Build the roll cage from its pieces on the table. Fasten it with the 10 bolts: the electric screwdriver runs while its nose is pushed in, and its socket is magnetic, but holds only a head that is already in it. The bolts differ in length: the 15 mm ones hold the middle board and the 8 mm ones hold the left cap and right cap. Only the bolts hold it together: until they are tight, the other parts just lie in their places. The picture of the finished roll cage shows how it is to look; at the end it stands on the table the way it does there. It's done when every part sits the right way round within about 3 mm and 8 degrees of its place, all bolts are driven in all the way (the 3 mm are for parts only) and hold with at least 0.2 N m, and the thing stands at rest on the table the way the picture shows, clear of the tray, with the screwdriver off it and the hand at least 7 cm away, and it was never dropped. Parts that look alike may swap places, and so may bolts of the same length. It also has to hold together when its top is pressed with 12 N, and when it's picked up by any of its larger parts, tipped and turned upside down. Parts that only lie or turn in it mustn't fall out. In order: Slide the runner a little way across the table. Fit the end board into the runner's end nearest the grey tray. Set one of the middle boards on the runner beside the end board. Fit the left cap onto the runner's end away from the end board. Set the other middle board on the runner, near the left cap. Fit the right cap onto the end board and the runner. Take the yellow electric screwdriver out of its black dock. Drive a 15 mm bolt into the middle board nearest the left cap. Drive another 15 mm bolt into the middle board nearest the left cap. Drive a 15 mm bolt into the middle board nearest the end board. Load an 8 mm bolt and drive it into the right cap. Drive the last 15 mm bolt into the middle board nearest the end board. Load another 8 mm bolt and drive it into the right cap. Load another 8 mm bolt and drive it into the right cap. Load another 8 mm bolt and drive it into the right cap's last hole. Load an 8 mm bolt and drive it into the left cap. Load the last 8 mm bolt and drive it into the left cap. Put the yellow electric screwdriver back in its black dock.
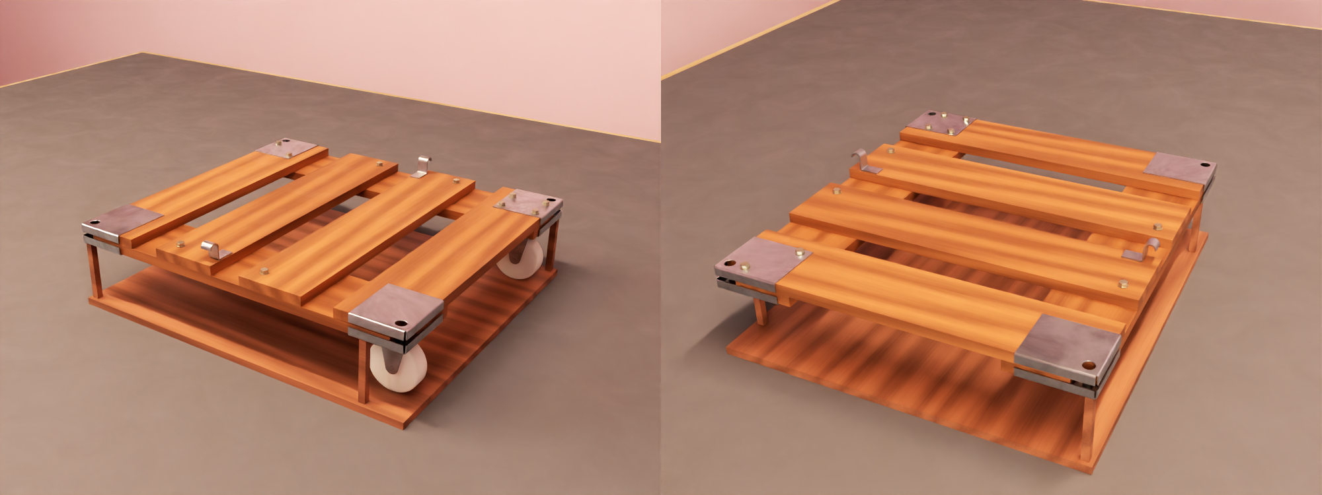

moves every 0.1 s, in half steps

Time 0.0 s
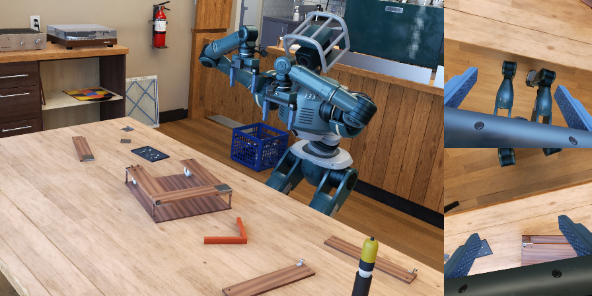C521 R531619724500600499568500426110e495599780 L562635668500600500432500573110e625608637

hold
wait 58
R500494500 L500494500
R500478500e500478500 L500478500e500478500
R500462500e500460500 L500462500e500460500
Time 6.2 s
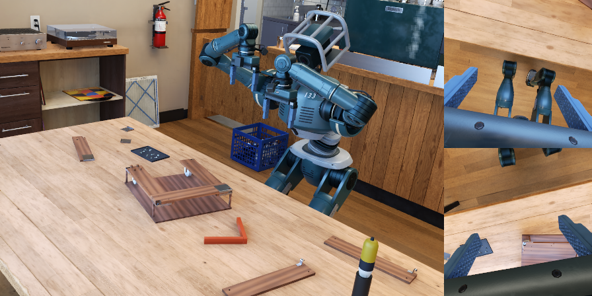C521 R531617724500600499568500426110e495598780 L562634667500600500432500573110e625606637

R500452500e498450501 L500452500e501450498
R500456500e498454501 L500456500e499454498
R500462500e498460501 L500460500e500460500
R500476500 L500476500
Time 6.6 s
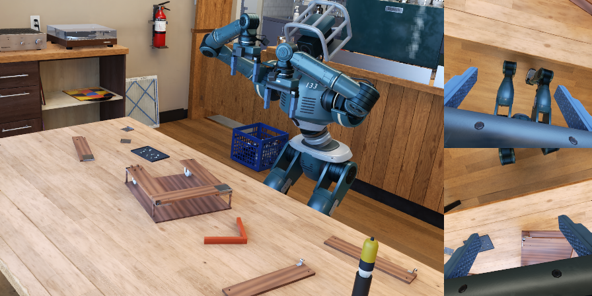C521 R531608724500600499568500426110e495588780 L562624668500600500432500573110e625596637

hold
hold
hold
hold
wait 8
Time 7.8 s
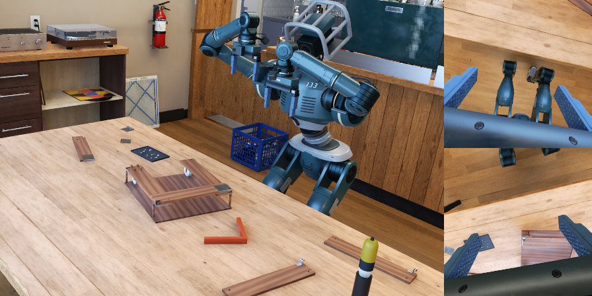C521 R531607724500600499568500426110e495587780 L562623668500600500432500573110e625596637

B502499502
B510493512
B522485525
B533477538
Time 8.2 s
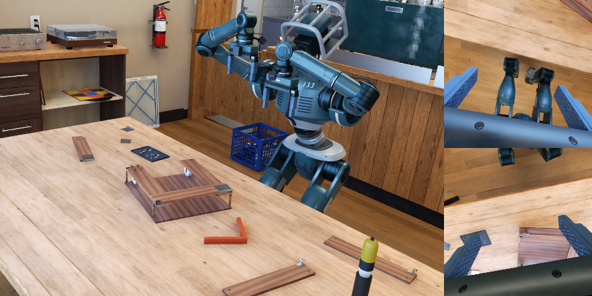C521 R528607720499600499570500429110e490587775 L561623665500600500429500571110e624596637

B539474544
B539474544
B533478538
B522485525
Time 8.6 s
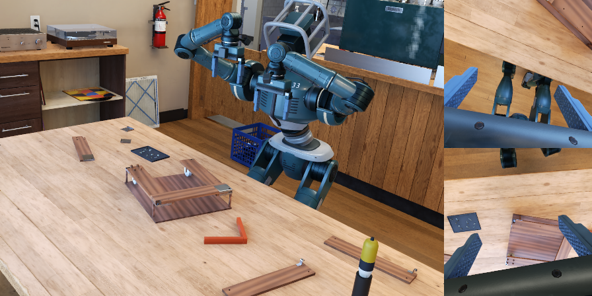C521 R513607705500600499579500439110e470587757 L553623655500600500421500561110e621596636

B510494512
R505498503 B506495508
B511488516
B520479528
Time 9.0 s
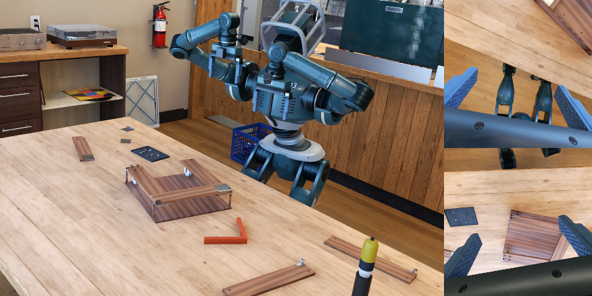C521 R510607702499600499581500442110e464587751 L552623653500600500418500558110e620596636

B528473537
B531471540
B529472539
B524476533
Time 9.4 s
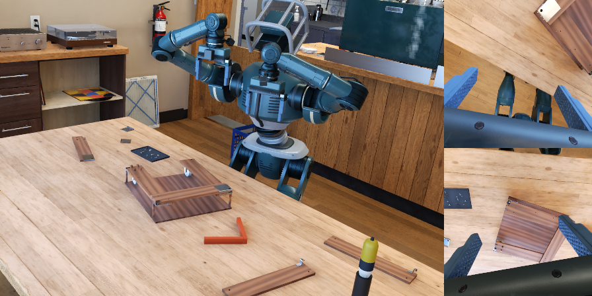C521 R499607690500600499587500452110e449587734 L546623647500600500412500548110e616596638

B517483523
B509492511
hold
hold
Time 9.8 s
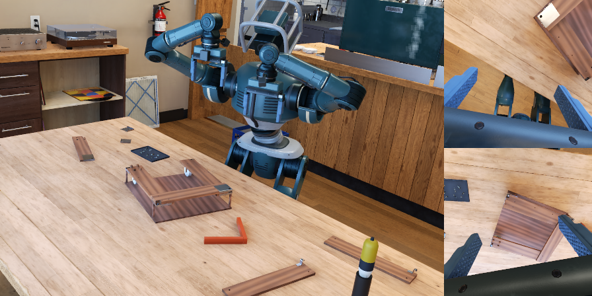C521 R497607687500600499589500454110e443587727 L545623645500600500411500545110e614596638

hold
hold
hold
hold
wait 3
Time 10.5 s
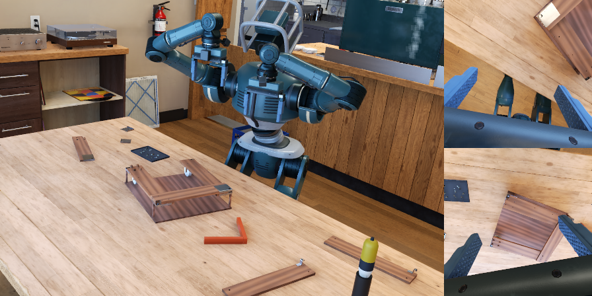C521 R497607687500600499589500454110e444587728 L545623645500600500411500545110e615596638

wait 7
R498502501 L498502501500498500470
R489510499500504500500e495500510 L490508503500494500500
R476520496500510500500e486500525 L479520506500488500500e490488503
R457534496500516500500e477502542 L462536513500478500500e483474507
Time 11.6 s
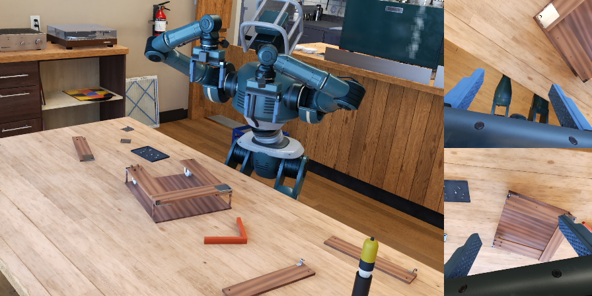C521 R494609687500600499587500451110e442587730 L543625645500600500409500541088e613595638

R441546496500522500500e473502558 L447552517500470500500e469472509
R428556496500528500500e474500568 L430566524500462500500
R424560495500530500500e475504565 L420576527500456500500
R424560497500530500500 L420574527500456500500
